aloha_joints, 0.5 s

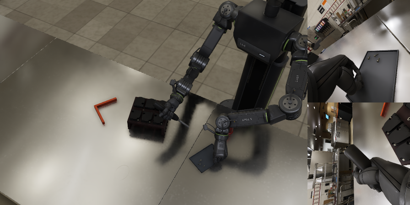R joints 37 3 -24 78 -1 -33 151, 733 -46 225, 73 64 25, 62 -45 -64, 0, tips 30 55 86, 16 30 59, 5 28 59, -7 25 56, -18 25 53. L joints 70 28 -97 76 32 -74 110, 627 185 8, 10 -2 -99, -74 -67 -6, 0, tips 14 -33 90, 16 -44 92, 6 -37 56, -9 -35 50, -18 -34 46. Torso joints 687. Base. Camera 1361 515 1326, -45 -46 -76, -71 71 0
[1.215, 0.488, -1.695, 1.329, 0.564, -1.287, 1.917, 0.00, 0.014, -0.033, 0.090, 0.016, -0.044, 0.092, 0.006, -0.037, 0.056, -0.009, -0.035, 0.050, -0.018, -0.034, 0.046, 0.653, 0.060, -0.424, 1.363, -0.016, -0.578, 2.628, 0.00, 0.030, 0.055, 0.086, 0.016, 0.030, 0.059, 0.005, 0.028, 0.059, -0.007, 0.025, 0.056, -0.018, 0.025, 0.053, 0.687, 0.000, 0.000, 0.000]

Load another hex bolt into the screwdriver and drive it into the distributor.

[1.228, 0.462, -1.700, 1.326, 0.597, -1.361, 1.987, 0.00, 0.015, -0.035, 0.089, 0.016, -0.041, 0.090, 0.006, -0.037, 0.057, -0.009, -0.035, 0.050, -0.018, -0.034, 0.046, 0.653, 0.060, -0.425, 1.363, -0.014, -0.582, 2.627, 0.00, 0.028, 0.058, 0.084, 0.018, 0.037, 0.046, 0.004, 0.037, 0.049, -0.009, 0.037, 0.043, -0.019, 0.035, 0.037, 0.689, 0.000, 0.000, 0.000]
